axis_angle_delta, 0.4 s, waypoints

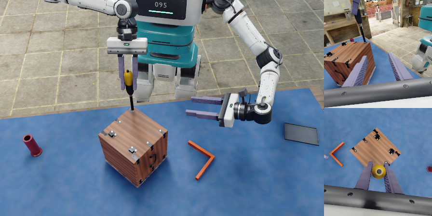R 505 -50 361, 45 7 -89, 15 -99 0, 30. L 463 178 249, -17 -95 -26, -98 18 0, 60. Base. Camera 1166 181 1091, -62 -11 -78, -17 98 1

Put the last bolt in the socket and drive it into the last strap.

right position: -0.2 -0.1 -0.1; rotation: 0.44 -0.89 -0.12 0.3; gripper: 0.0
left position: 0.0 0.0 0.0; rotation: 0.23 0.96 0.17 0.1
base: 0.0 0.0 0.0
